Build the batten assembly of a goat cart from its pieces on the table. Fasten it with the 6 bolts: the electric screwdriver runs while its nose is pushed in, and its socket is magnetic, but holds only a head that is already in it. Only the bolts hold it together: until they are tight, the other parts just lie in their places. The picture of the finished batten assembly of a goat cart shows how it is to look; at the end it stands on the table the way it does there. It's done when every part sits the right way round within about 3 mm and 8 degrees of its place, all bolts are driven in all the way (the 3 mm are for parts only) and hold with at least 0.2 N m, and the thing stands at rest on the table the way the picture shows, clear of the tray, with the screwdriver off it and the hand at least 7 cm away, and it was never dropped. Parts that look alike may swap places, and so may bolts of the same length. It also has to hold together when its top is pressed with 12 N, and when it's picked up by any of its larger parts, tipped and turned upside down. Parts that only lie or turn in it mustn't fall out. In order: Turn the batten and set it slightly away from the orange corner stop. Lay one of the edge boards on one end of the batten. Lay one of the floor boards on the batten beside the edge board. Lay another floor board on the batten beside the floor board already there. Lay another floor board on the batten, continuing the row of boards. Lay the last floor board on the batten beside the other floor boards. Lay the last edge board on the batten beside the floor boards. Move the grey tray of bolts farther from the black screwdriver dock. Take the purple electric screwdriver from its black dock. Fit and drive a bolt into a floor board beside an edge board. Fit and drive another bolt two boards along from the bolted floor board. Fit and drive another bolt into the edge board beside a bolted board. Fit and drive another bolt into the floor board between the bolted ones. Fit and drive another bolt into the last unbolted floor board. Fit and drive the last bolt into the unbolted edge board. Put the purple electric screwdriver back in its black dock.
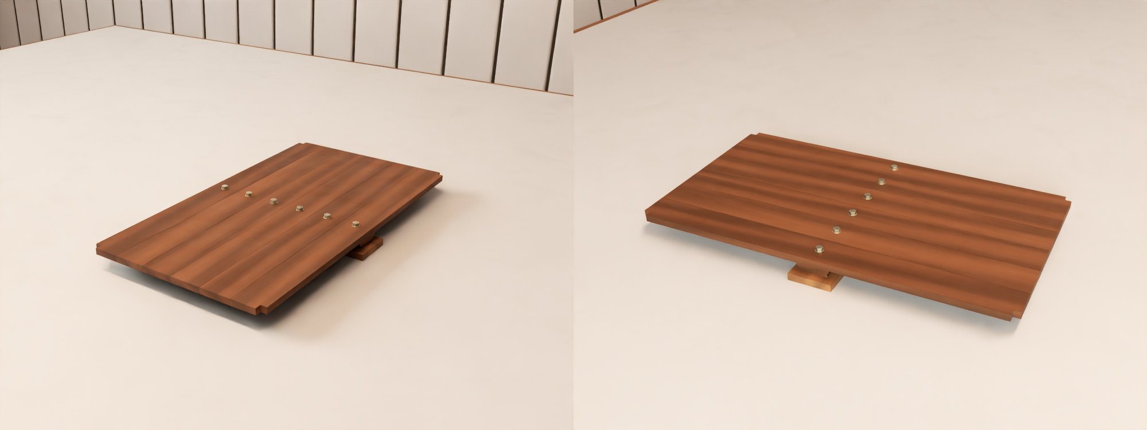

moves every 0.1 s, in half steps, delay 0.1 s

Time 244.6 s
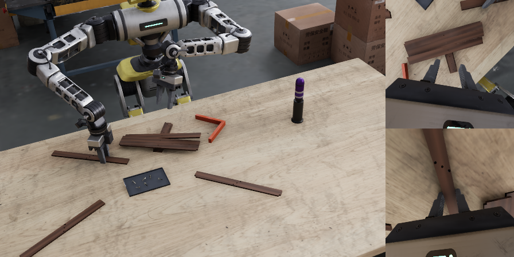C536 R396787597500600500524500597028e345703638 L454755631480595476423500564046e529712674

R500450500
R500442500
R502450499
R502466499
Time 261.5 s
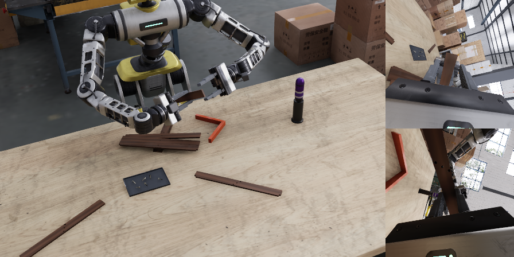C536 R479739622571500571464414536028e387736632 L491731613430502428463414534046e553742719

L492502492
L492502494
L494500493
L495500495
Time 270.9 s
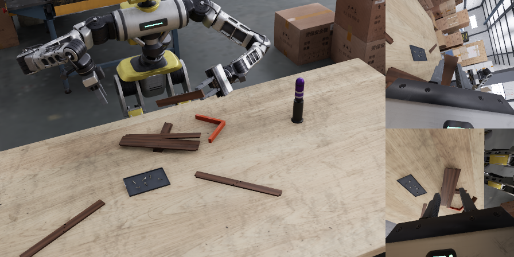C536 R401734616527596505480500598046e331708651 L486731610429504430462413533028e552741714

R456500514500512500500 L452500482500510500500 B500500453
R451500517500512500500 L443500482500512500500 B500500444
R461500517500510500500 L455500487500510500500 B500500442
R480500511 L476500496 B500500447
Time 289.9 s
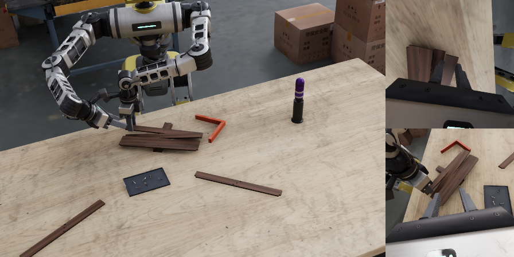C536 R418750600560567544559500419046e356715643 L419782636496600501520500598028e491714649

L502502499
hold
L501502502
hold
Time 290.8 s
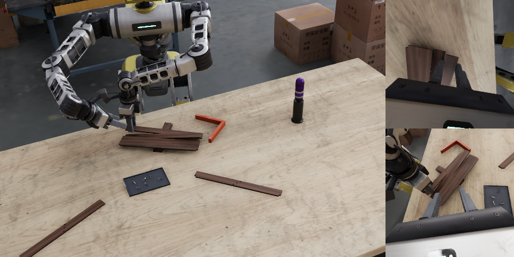C536 R418750600560567544559500419046e356715643 L419783636496600501520500598028e490715649

hold
L502500499
hold
L500500500
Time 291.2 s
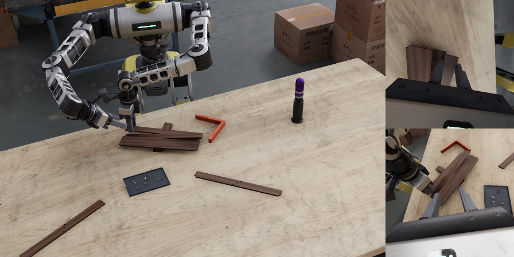C536 R418750600560567544559500419046e356715643 L419783636496600500520500598028e491715649

hold
L498502501
hold
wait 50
L500500500501500502514
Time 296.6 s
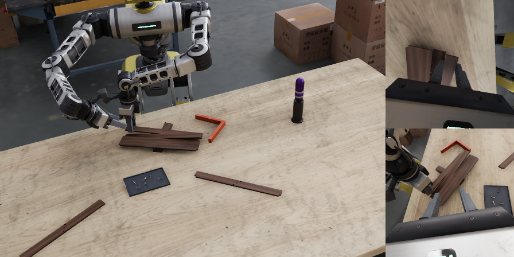C536 R418750600560567544559500419046e356715643 L419783636496600500520500598028e490715649

L500500500501500502510
hold
hold
hold
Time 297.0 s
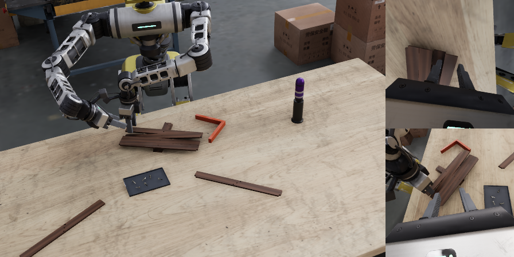C536 R418750600560567544559500419046e356715643 L419783636496600501520500598038e491715649

hold
hold
hold
hold
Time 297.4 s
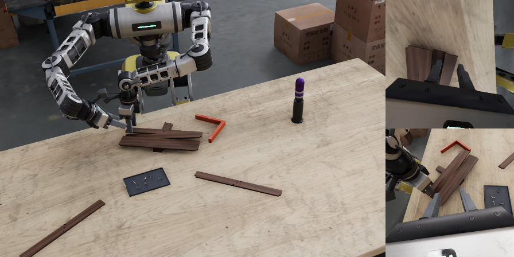C536 R418750600560567544559500419046e356715643 L419783636496600501520500598038e491715649

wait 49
L500494500
L500480500
L506460500
L515444500501498502500
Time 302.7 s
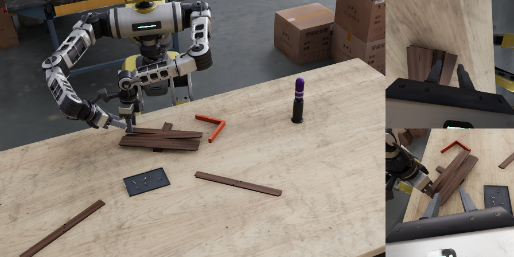C536 R418750600560567544559500419046e356715643 L419780636496600500520500598038e492713649

L532440502501494504504
L559450503502492506500
L580460505501490510500
L589464507501488510500
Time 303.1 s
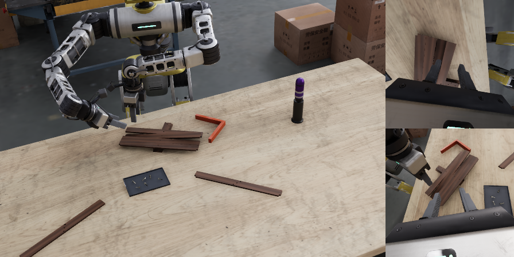C536 R417750600560567544559500419046e356715643 L429768636491600500516501599042e507708650

L589466507501488510500
L589466509501488510500e603486543
Re500500500 L591466509501488510500
L591466509501490510500e595488560
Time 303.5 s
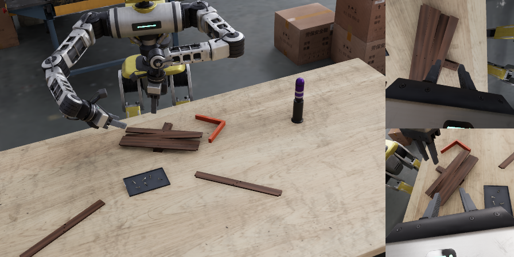C536 R418749600560567544559500419046e356714643 L449759637483599499506502600042e530706659

Re498506501 L589464507501490510500
L588462505499488511500e581486571
L591466507501488510505
L590462505501488512500
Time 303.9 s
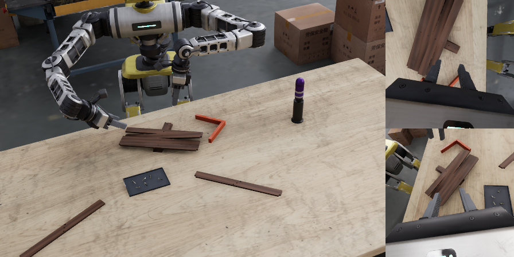C536 R418750600560567544559500419046e356714643 L469752639475597496497503600042e549704675

L589466507501488510500
L591466507501490510500
L592464504501490510500
L592464502501488510500
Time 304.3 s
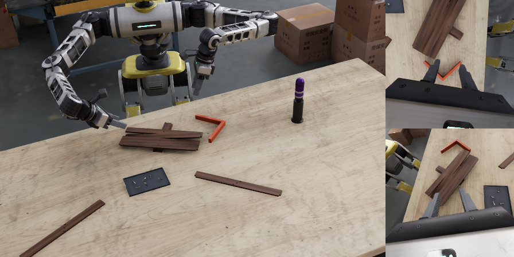C536 R418750600560567544559500419046e356714643 L489744640467594494488502599047e561703694

L587466501501488510500
L579468502501488510503
L567472503500490508500
L548482502502494506496
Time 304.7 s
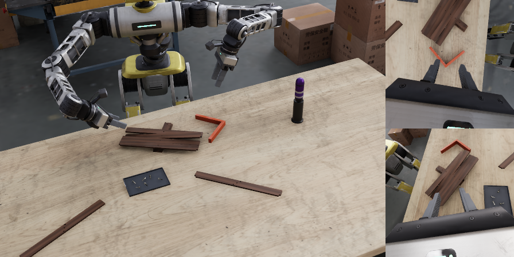C536 R418750600560567544559500419046e356714643 L508736641460591491479500598050e565703708

L531490500
L515496500500498500500
hold
hold
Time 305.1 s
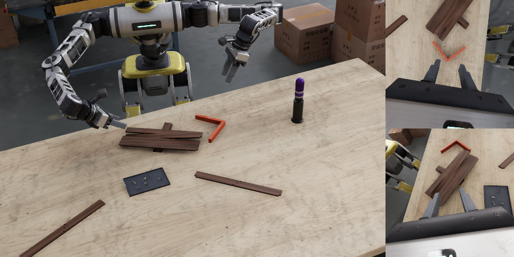C536 R418750600560567544559500419046e356714643 L514734641458590490477500597045e565702710

hold
hold
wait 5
B500500502
R506500500 L503500503 B500500510
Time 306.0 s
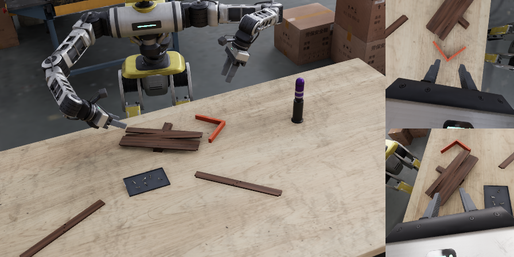C536 R418750600560567544559500419046e357714643 L514734641459590490476500597045e565702710

R522500498500496500500 L514500513500496500500 B500500523
R540500495500492500500 L527500524500492500500 B500500537
R549500497500488500500 L534500532500488500500 B500500550
R550500501500488500500 L530500535500488500500 B500500560
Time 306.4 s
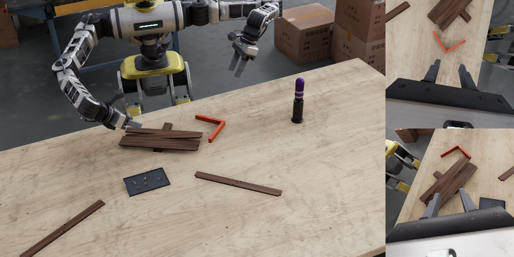C536 R439750599553566553571500430046e375714633 L527734655461591484461500592045e567702731

R545498505498490501500 L525500533500490500500 B500500566
R536500505498494501500 L517500526500494500500 B500500570
R524502504501496502500 L509500518500496500500 B500500571
R513500503 L505500509 B500500569
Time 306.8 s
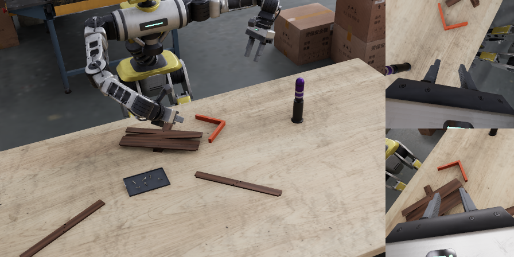C536 R474750605536567565587500451046e408713624 L544734682467590473438500578045e561702767

R502498499 L500500500 B500500564
R488500495499502498500 L495500491500502500500 B500500556
R477500490499506498500 L492500479500504500500 B500500546
R467500484500508500500 L492498469500508500500 B500500533
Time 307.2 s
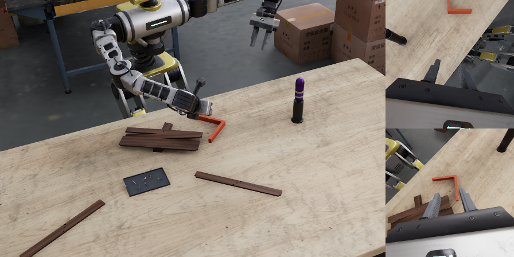C536 R494750613525567570594500466046e424713620 L550734700471590468426500567045e554702787

R459500480500510500500 L490500461500510500500 B500500519
R455502477500512500500 L488500456500510500500
R455500477500512500500 L486500456500510500500
R467500484500508500500 L491500467500508500500e515494465
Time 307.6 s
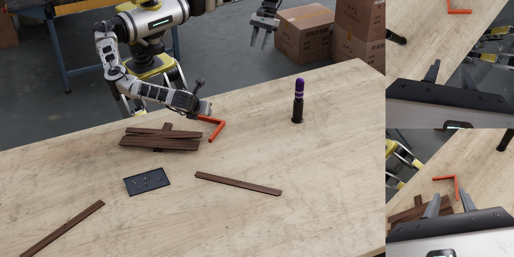C536 R488750610529567568592500461046e415715616 L549734695470590469429500570045e557703781

R481500493 L495500483500504500500
L498502494500502500500
hold
L499500498
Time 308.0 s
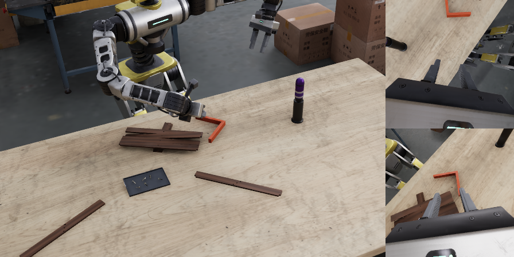C536 R486750609530567568592500460046e412715615 L548734693469590470431500572045e558702779

R500498500
hold
R500500500500502500500
R500500500500500500500
hold
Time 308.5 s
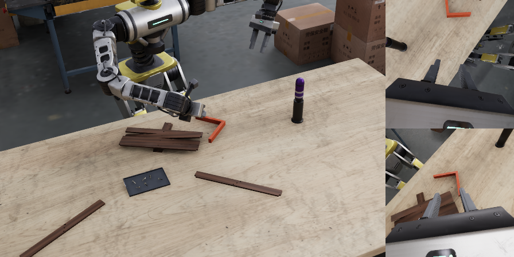C536 R486750609530567568591500460046e412715615 L548734692469590470431500572045e558702778

hold
R495502495498500501500
R479506485493502504500
R463512469488504507500
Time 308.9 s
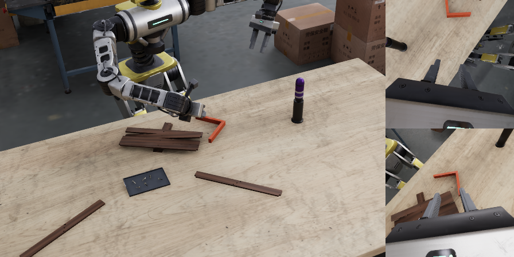C536 R485750608529568567592500460046e410714615 L548734692469590470431500572045e558702778

R445520449483506513500
R432524438477506516500
R424522431474508517500
R419520430473508515500
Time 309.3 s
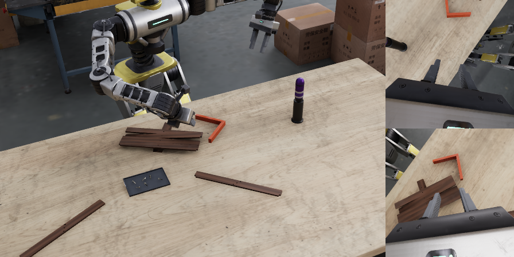C536 R472755597524580555590503456046e402712613 L548734692469590470431500572045e558702778

R417520429474508517500e455480495
R416520427474508517500 Le500500500
R414520428474508517500
R414520428472508518500
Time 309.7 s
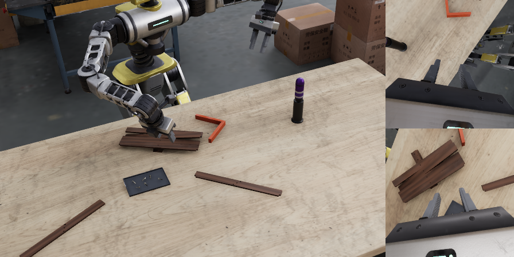C536 R453759581516592536586505449046e393708613 L548734692469590470431500572045e558702778

R415522430472508518500
R419520430474508517500
R419522430474508517500
R419522429472508518500
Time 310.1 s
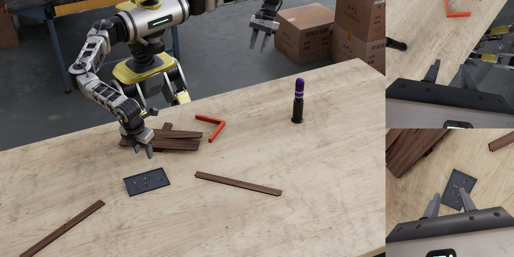C536 R435764566505599516582505443046e387707614 L548734692469590470431500572045e558702778

R417522429472508518500
R415520430474508517500
R415520430474508517500
R417520431474508517500
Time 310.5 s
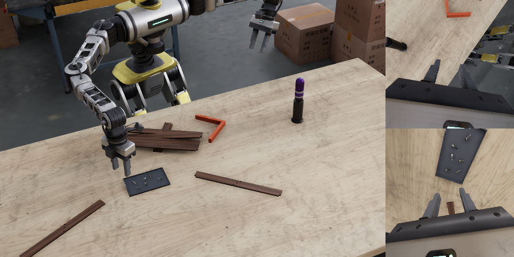C536 R416769550492600496577504437046e383708614 L548734692469590470431500572045e558702778

R422524432474508517500e502504499
R435536443479506514500
R459548463486504508500
R481554482493502504500
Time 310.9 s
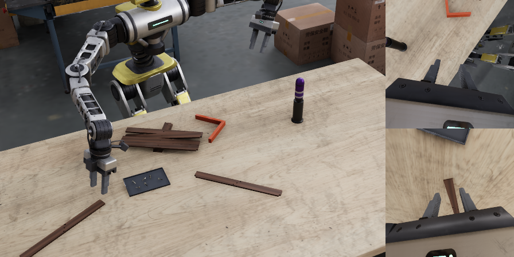C536 R400775537480596480574501432046e385711614 L548734692469590470431500572045e558703778

R494546493
R501532498498500501500
R502516499
hold
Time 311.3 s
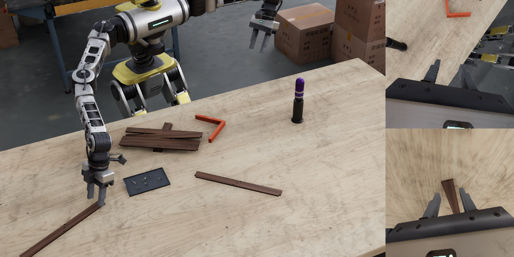C536 R398784535478595478573501432046e388715614 L548734692469590470431500572045e558703778

hold
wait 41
R500502500
R500510500
R501514502
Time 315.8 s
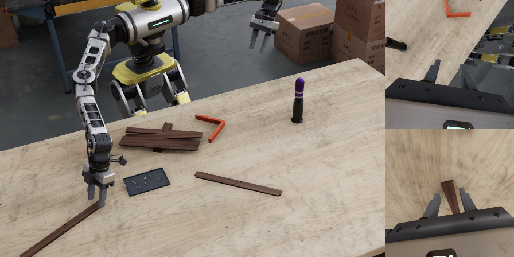C536 R398785535478595478573500432046e389716614 L548734692469590470431500572045e558703778

R501512502
R500510500
R499508498
R499506498
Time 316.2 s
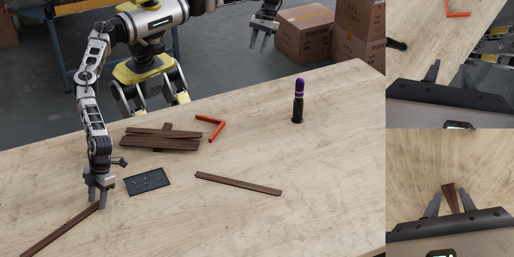C536 R398788535478595478573501432046e390717614 L548734692469590470431500572045e558703778

hold
hold
R500502500500500500469
hold
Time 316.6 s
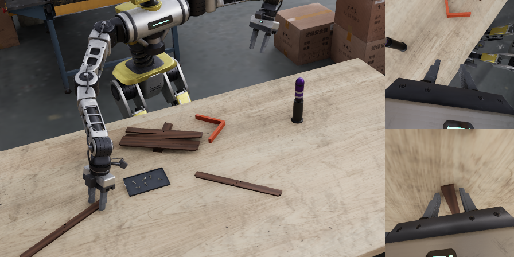C536 R398788535479595477573500432044e390717614 L548734692469590470431500572045e558703778

hold
hold
R499500502
R499488502
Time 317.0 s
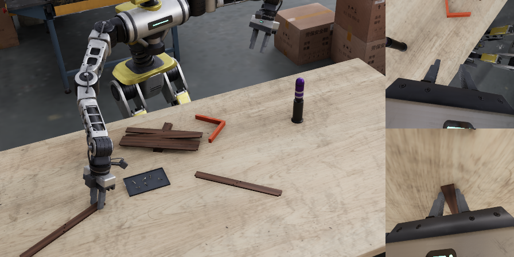C536 R398788535479595477573500432027e389717614 L548734692469590470431500572045e558703778

R501472502
R500452500
R502440499
R502446499
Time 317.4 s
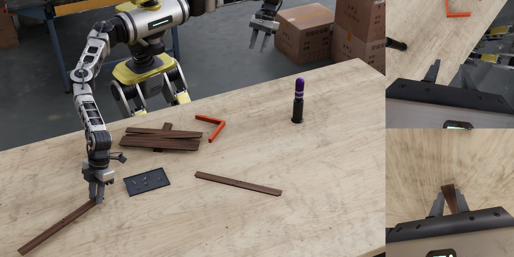C536 R398778536479595477573500432027e385712614 L548734692469590470431500572045e558703778

R502462499
R499482498
hold
hold
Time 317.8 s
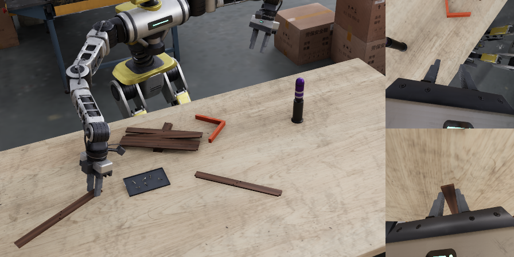C536 R399773535479595478573500432027e384710614 L548734692469590470431500572045e558703778

hold
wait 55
R500496500
R500482500
R500464500
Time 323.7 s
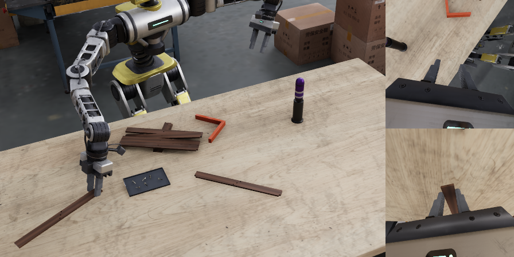C536 R399772535479595478573500432027e384710614 L548734692469590470431500572045e558703778

R500438500
R499416498
R498404501e496454501
R500398500 Le500500500
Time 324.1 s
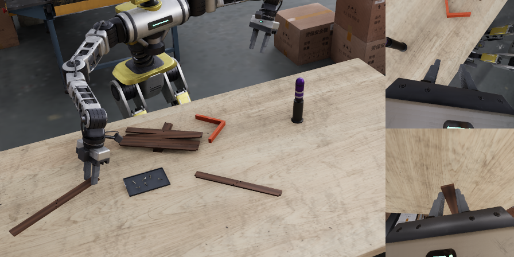C536 R398755535479595477573500432027e382702614 L548734692469590470431500572045e558702778

R502396499
R503398497 L500502500
R501396498
R500396500500500500500
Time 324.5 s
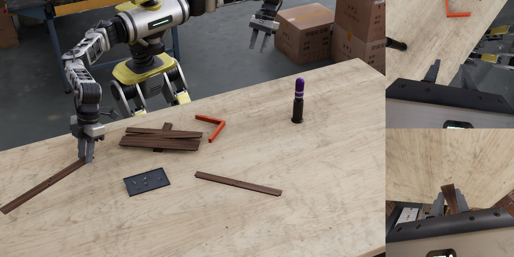C536 R399732535479595478573500432027e387693614 L548734692469590470431500572045e558703778

R503402503501500498500
R508412506501498496500
R516434521504494491500
R525460541509492481500e461480508
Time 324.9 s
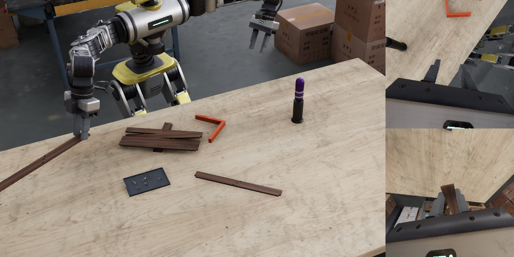C536 R401713537484596479575498434027e395683616 L548734692469590470431500572045e558703778

R530474552512490474500
R542486565516486469500
R555496583518484460500
R563500595521482455500
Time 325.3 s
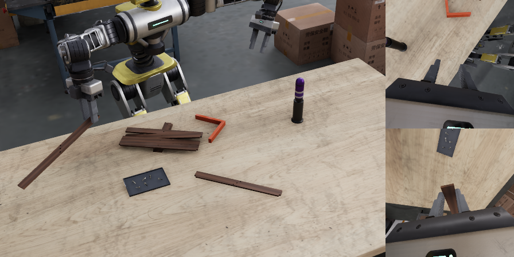C536 R410709552509599489579486441027e379685618 L548734692469590470431500572045e558703778

R564496599523480453500
R568494598523480453500e442532516
R566492598524480452500
R564492601524480452500
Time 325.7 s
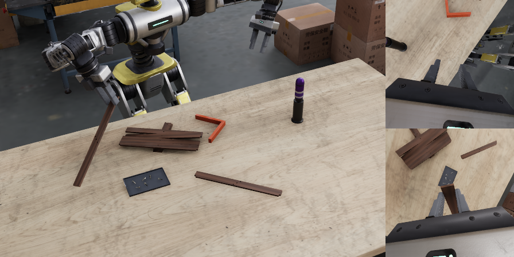C536 R425707573543590508579467449027e366693621 L548734692469590470431500572045e558703778

R562494599523480453500
R564492599523480453500
R566492600524480452500
R564492601524480452500
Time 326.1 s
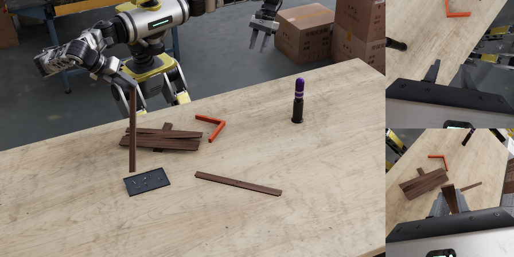C536 R439706595568567529572447454027e356700625 L548734692469590470431500572045e558703778

R562492599523480453500e467516523
R560490600523482453500 L502500499
R557488599523482455500 L502502499
R546490581521484461500 L499502496498502499500
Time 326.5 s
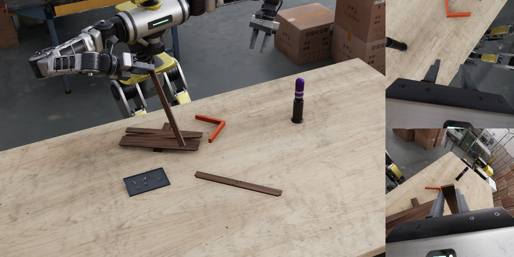C536 R452703616580534549557432454027e351703629 L548734692469590470431500572045e558703778

R531492556515488471500 L497502488493504498500
R523496539511492478500 L496502485491504498500
R521498538508494483500e507528496 L496504485491504498500
R521498538508492483500 L498504484491504498500e500504500
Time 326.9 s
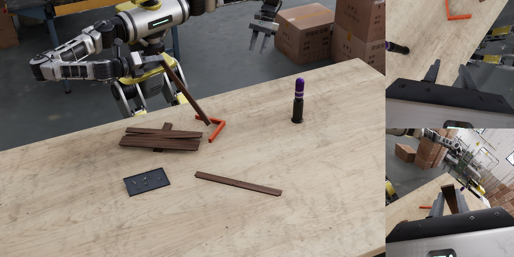C536 R458702627581515557548426452027e351707629 L547735689469589466433505574045e558704778

R523496541509490481500e519556493 L495502474484508496500
R530494552513488472500e529574494 L485506452471514493500
R535496563516486467500e538590496 L480514435461520492500
R537508567517486464500e549604504 L476514419451524488500
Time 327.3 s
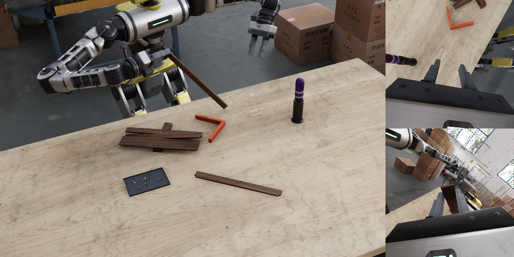C536 R465701638576494565537422449027e358723628 L545737680469582452441523578045e558704777

R535530569517486464500e559624519 L469514407443528486500
R526556549512490474500e552620538 L464512398438532485500
R511576520e534596549 L464512398436532486500
R503570503501498498500e518566545 L467514407445526488500
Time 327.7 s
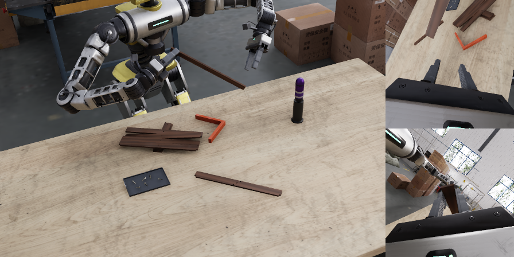C536 R470712648568474568526421444027e368747635 L537740658461558428463562570045e560711770

R499550502e513544534 L470516419456518489500
R499528502 L471518431471512493500
R500510500 L474522441485506498500
L477520452
